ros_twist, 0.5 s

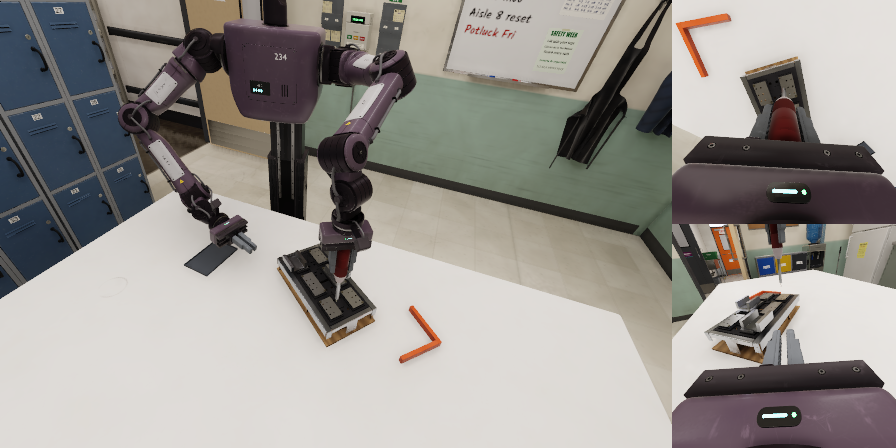R 468 7 108, 49 85 -16, 87 -50 0, 7. L 619 284 232, 1 0 -100, 29 -96 0, 33. Base. Camera 1137 272 753, -79 -2 -61, -9 99 9

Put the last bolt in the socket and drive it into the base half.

right_twist: {linear: {x: 0.000, y: 0.000, z: 0.000}, angular: {x: 0.00, y: 0.00, z: 0.00}}
right_gripper: {position: 0.009}
left_twist: {linear: {x: 0.016, y: 0.029, z: -0.042}, angular: {x: 0.00, y: 0.00, z: -0.09}}
left_gripper: {position: 0.023}
cmd_vel: {linear: {x: 0.000, y: 0.000}, angular: {z: 0.000}}
